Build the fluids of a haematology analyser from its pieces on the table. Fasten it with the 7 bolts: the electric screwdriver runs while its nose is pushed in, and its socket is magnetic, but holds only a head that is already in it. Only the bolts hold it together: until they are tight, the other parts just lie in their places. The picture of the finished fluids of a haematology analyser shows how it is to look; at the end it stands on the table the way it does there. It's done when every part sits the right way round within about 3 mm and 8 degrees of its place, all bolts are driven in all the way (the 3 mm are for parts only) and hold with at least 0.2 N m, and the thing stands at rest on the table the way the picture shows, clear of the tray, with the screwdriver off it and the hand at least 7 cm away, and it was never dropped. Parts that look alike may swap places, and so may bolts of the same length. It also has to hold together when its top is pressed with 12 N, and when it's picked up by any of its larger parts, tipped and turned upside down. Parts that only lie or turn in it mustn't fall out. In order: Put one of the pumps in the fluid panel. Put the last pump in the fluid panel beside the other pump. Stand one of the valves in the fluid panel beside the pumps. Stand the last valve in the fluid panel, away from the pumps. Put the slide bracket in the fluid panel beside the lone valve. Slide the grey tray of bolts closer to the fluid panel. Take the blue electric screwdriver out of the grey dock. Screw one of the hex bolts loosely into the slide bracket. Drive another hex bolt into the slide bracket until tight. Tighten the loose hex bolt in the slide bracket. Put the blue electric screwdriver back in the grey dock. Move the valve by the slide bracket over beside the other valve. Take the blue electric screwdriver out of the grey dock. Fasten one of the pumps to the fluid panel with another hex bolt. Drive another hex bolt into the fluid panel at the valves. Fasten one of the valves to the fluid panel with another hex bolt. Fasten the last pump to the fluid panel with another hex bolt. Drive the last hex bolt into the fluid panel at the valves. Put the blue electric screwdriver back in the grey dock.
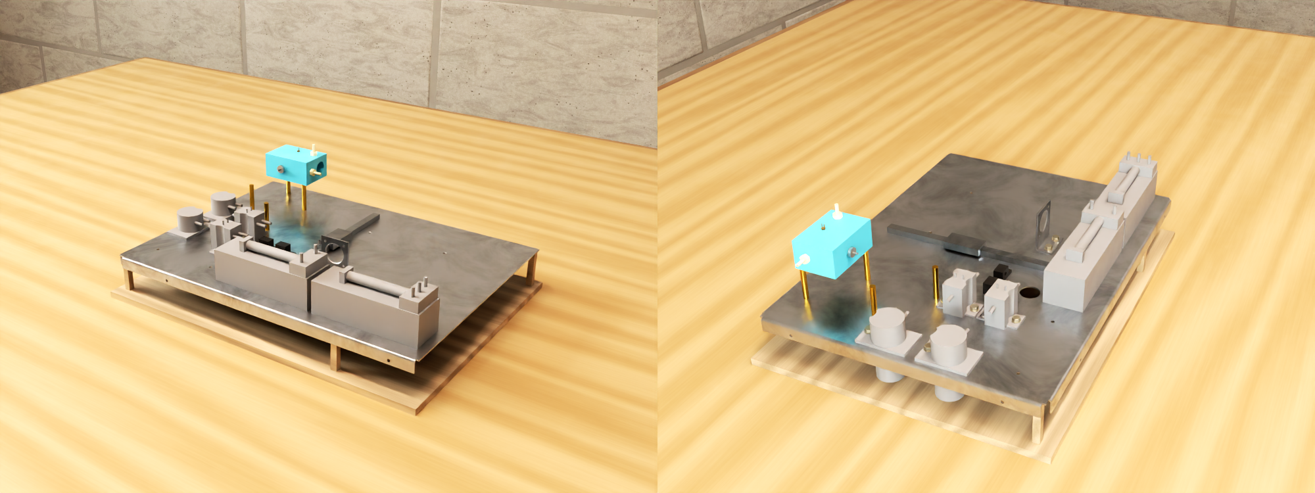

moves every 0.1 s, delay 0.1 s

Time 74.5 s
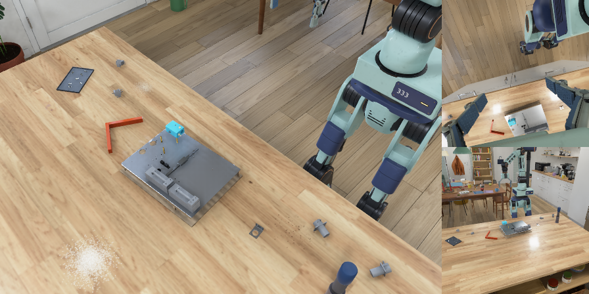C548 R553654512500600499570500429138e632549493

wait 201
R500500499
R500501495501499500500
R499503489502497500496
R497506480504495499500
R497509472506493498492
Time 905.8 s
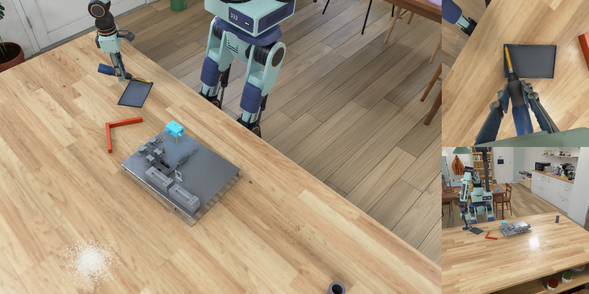C548 R402736548506600503507503400029e448593548

R501502501514505503500
R501502501515506503500
R501502501515506503500
R501501500514505503500
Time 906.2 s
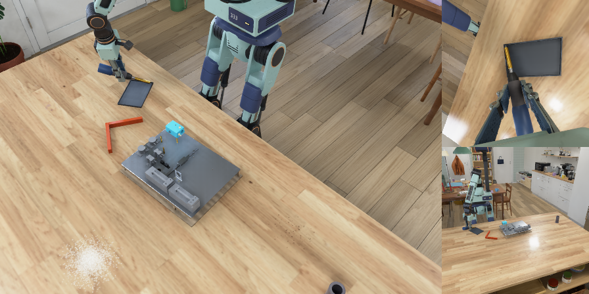C548 R402736547506597523497523403029e454601533

R501501500514504503500
R501501500511503503500
R501501501508502503500
R500499501504501502500
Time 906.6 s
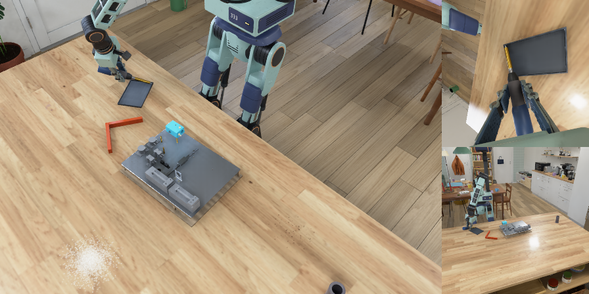C548 R402736547506592539489540409029e459609525

R498497500
R499491497501496500500
R500485494500493500500
R501484493500493500500
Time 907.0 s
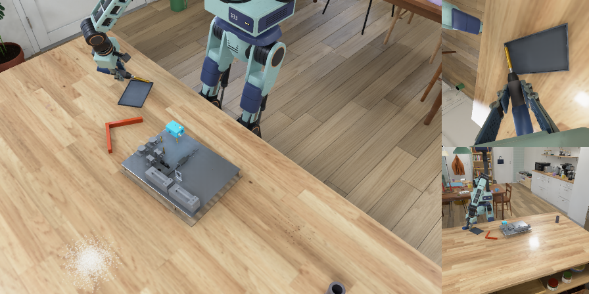C548 R401733546504591542491542410029e461607524

R501488495500494500500
R500494497
R500497499
R500499500
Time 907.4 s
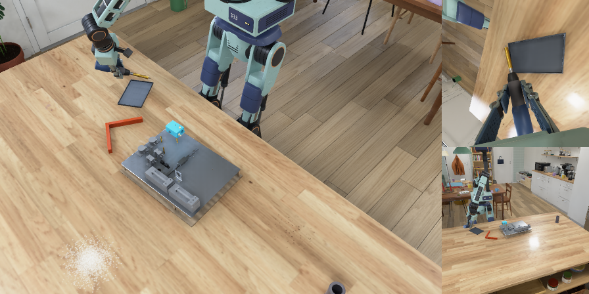C548 R402729545501591542497542409029e463604524

hold
hold
hold
hold
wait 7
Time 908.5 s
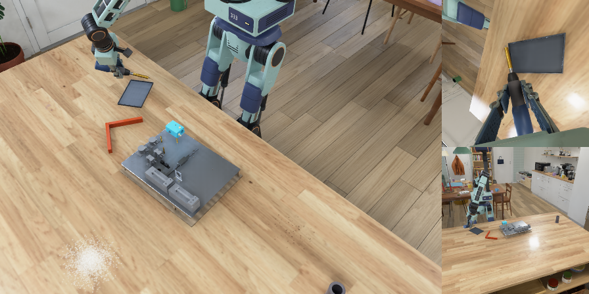C548 R402729545501591542497542409029e463604524

hold
hold
hold
hold
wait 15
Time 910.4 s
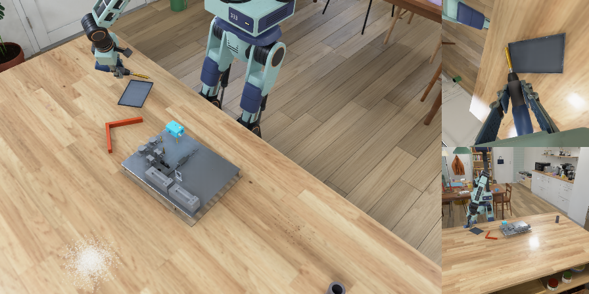C548 R402729545501591542497542409029e463604524

hold
hold
hold
hold
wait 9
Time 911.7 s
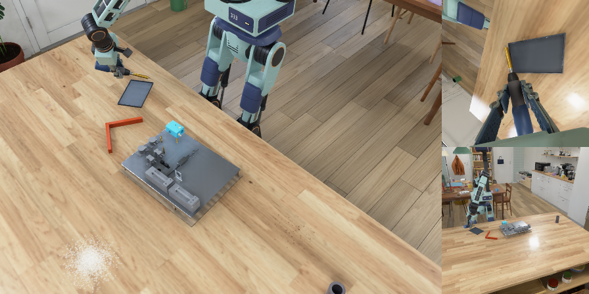C548 R402729545501591542497542409029e463604524

hold
hold
hold
hold
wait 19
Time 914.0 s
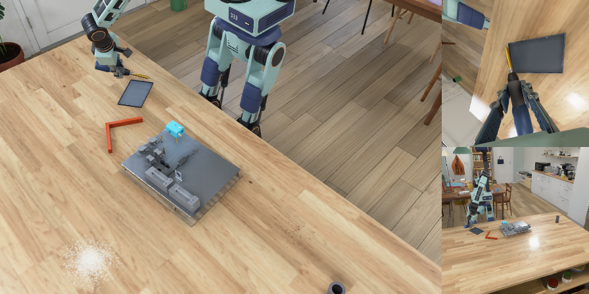C548 R402729545501591542497542409029e463604524

hold
R501496499499498498500
R504492497498495496500
R508486495496492494500
R512482491494489491500
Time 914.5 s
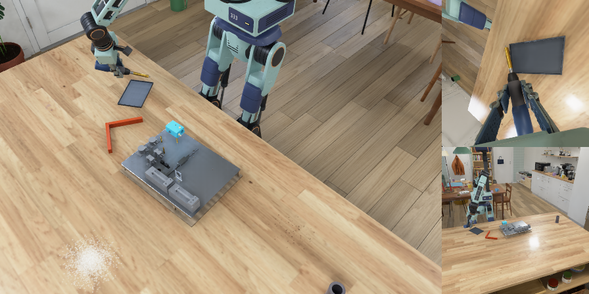C548 R403727544503592540504540408029e463600526

R516478486491484487500
R519476480489481485500
R520475476488480486500
R521475474487479486500
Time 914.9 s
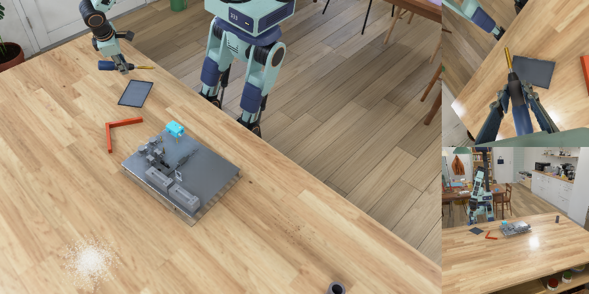C548 R410717537512595528533523409029e463588536

R522475470485478486500
R522477467484479487500
R522478462483479488500
R522479460482478489500
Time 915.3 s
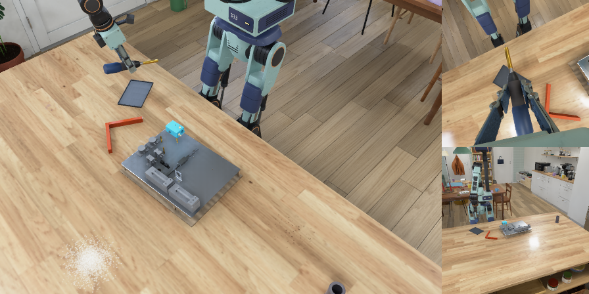C548 R420707523524596513564495423029e462581544

R520481458482478490500
R518482458481480491500
R517483457480480492500
R516483457480480494500
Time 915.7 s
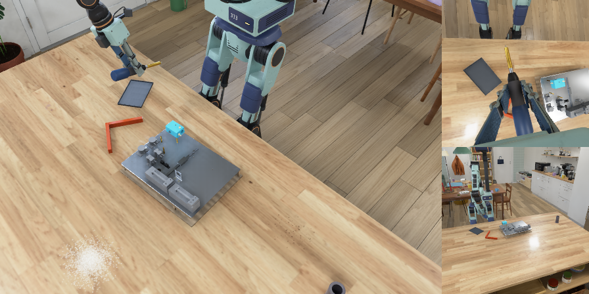C548 R428700507535594499580470449029e460580548

R516485454479480494500
R515487453478481495500
R513488453477482496500
R511489453476482497500
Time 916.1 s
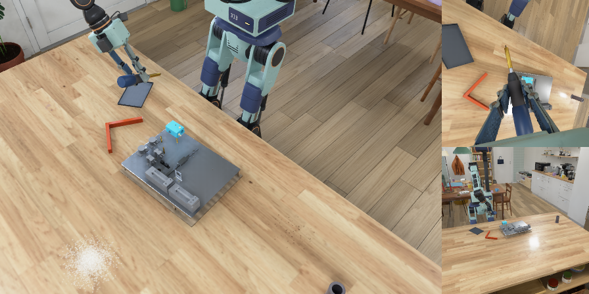C548 R435693485547586481587451492029e454584550

R510491453476482498500e486520496
R508493454476483499500
R507495456475484500500
R505497459474485501500
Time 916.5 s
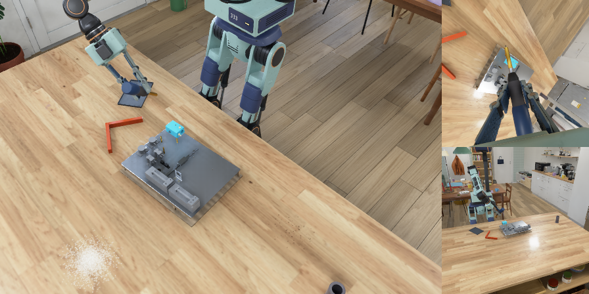C548 R439689467555577467583452529029e449591549

R503500460474486502500
R503501460474487502500
R502504462474488503500
R500507467474489504500
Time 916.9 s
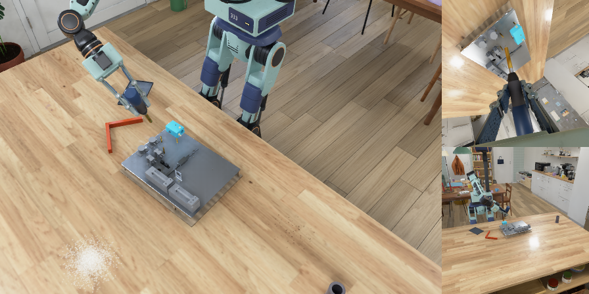C548 R442689447564561452572475565029e441610545

R500513475477491503500
R499520483483494502500
R499524492491497501500
R499523498497500501500
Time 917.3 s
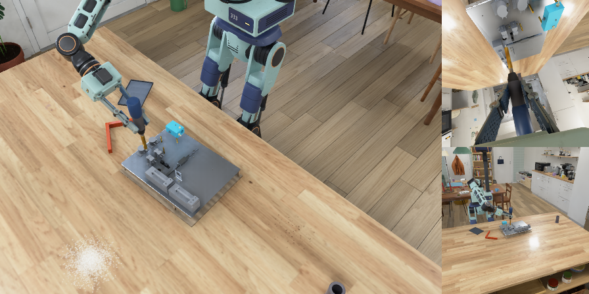C548 R441695437568548444563500577029e437626543

R500518501
R500511501
R500506501
hold
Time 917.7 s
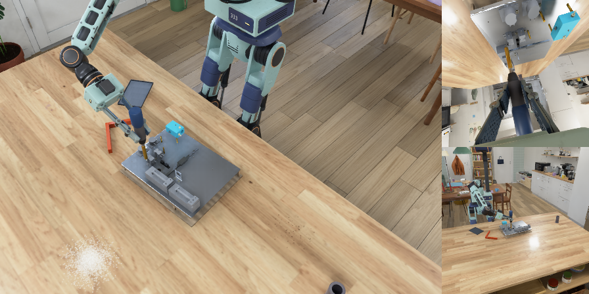C548 R441702437567548443564501577029e437629543

hold
hold
R500499500
hold
hold
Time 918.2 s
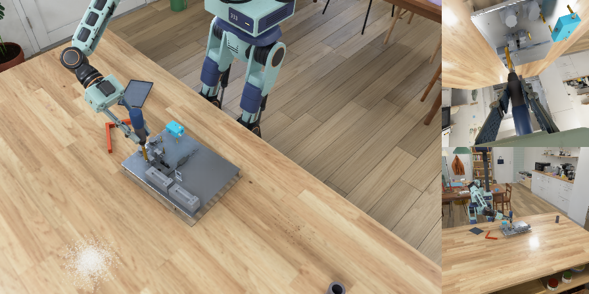C548 R441703437567548443564501577029e437629542

hold
hold
hold
hold
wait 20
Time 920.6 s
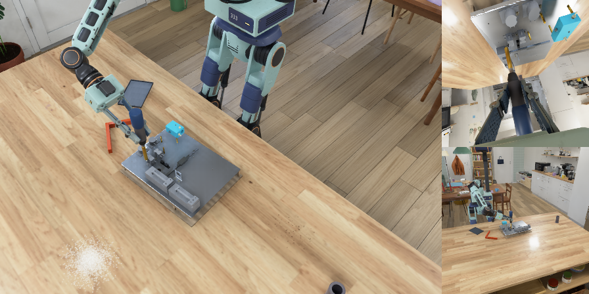C548 R441703437567548443564501577029e437629542

hold
hold
hold
hold
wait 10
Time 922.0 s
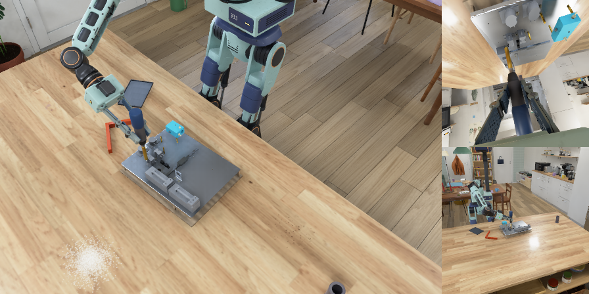C548 R441703437567548443564501577029e437629542

hold
hold
hold
hold
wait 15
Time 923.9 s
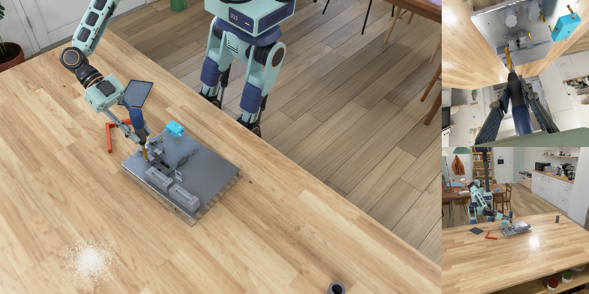C548 R441703437567548443564501577029e437629542

R500500500
R500502500
R500504501
R499504501
R499504501
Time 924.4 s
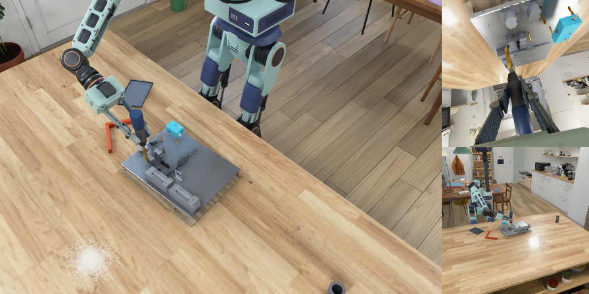C548 R441704438567548443564501577029e437630542

R500504501
R500505501
R500504502
R501504502
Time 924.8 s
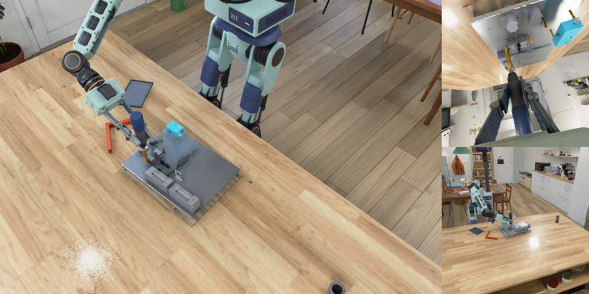C548 R441707438567548444564501577029e437632542

R501504501
R501503501
R501503501
hold
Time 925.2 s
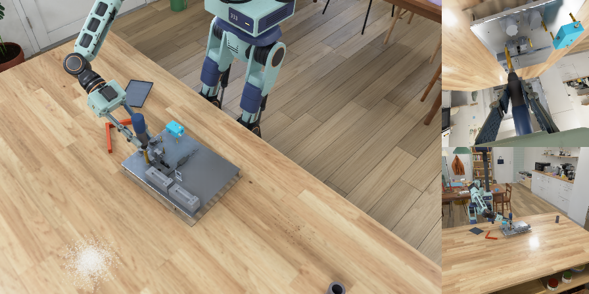C548 R441708438567548443564501577029e437633542

R499500501
hold
R499500500
R499500499
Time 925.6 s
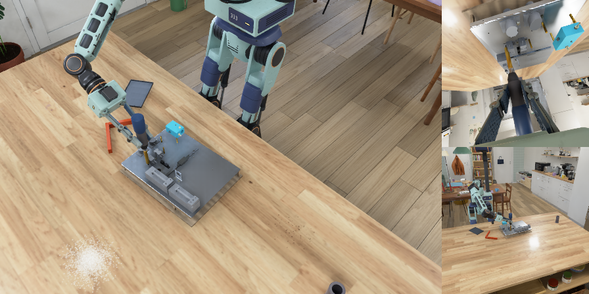C548 R441709438567547443564501577029e437633542

hold
R500500499
R501500500
hold
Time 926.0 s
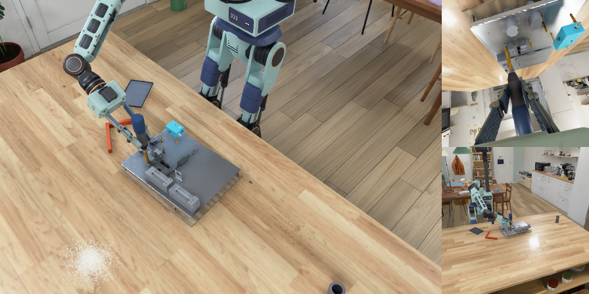C548 R441709438567548444564501577029e437633542

R501499501
R500499502
R500500501
R499500500
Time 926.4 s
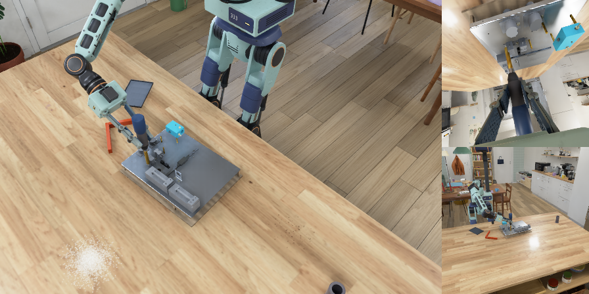C548 R441709438567548443564501577029e437633543

R500501499
R500501500
R500501500
R499501501
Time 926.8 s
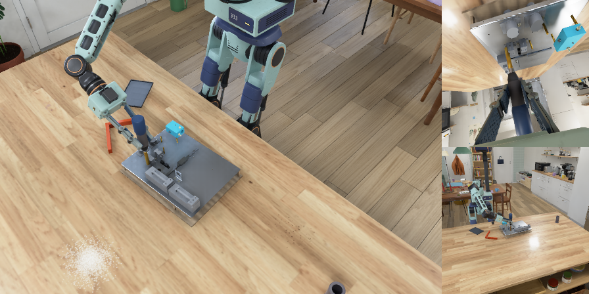C548 R441710438567548443564501577029e437634542

hold
R499501501
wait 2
R500502500
hold
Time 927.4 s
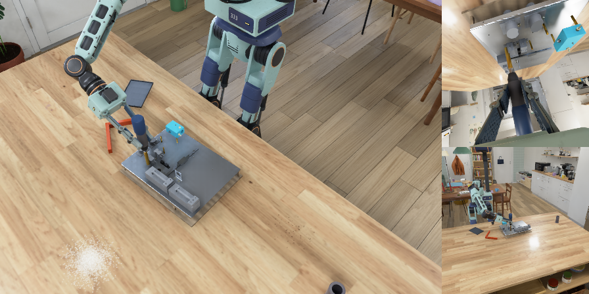C548 R441710438567547443564501577029e437635542

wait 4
R499503500
R499504501
R499506501
R499506500
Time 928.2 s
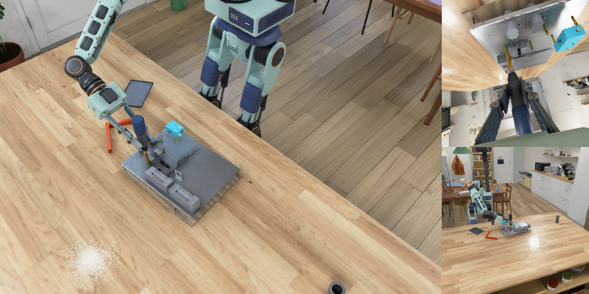C548 R441710439568547443564501577029e437635542

hold
R500505500
hold
hold
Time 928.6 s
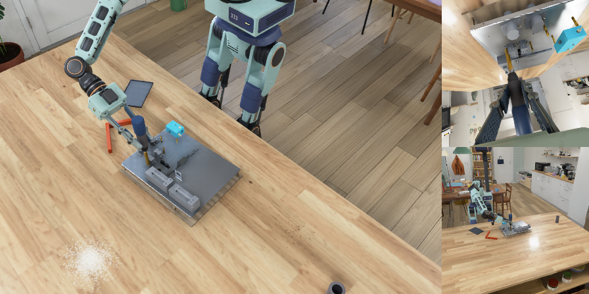C548 R441711439568547443564501577029e437636542

R499505500
hold
hold
R499505500
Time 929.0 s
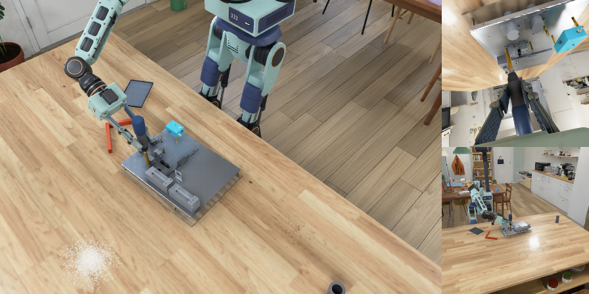C548 R441711438568547443564501577029e437636542

R499506500
hold
hold
hold
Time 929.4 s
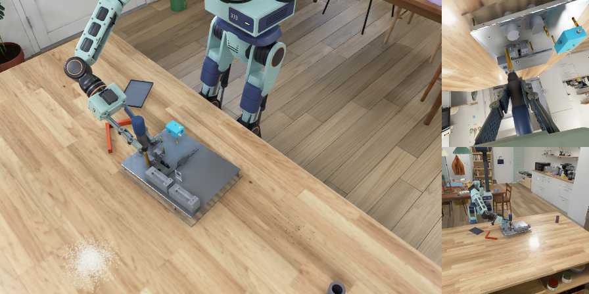C548 R441711438568547443564501577029e437636542

hold
hold
hold
hold
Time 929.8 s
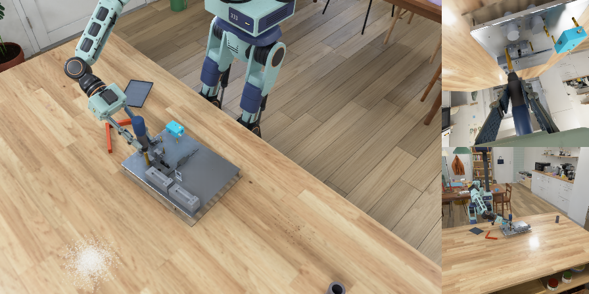C548 R441711438568547443564501577029e437636542

hold
R499506500
hold
hold
